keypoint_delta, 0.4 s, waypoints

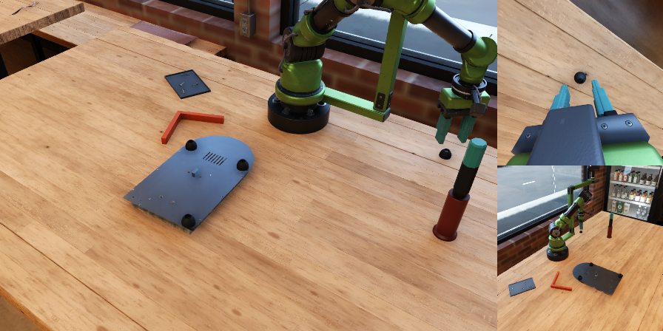R 485 660 915, 0 100 0, 100 0 8, 44. Camera 720, 0 63 77, 100 0 0

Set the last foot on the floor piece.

R500547500500500501500500501
